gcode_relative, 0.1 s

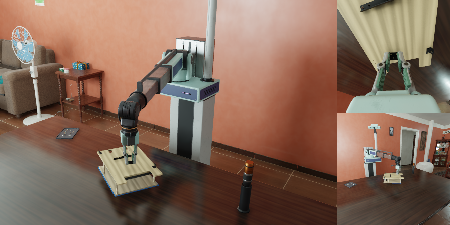R 809 256 127, 0 0 -100, -75 67 0, 18. Base. Camera 1731 1055 792, -78 -52 -35, -56 83 3

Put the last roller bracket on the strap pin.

G91 G1 X8.5 Y-1.6 Z0.0 A0.0 B0.0 C-7.4 S0.0
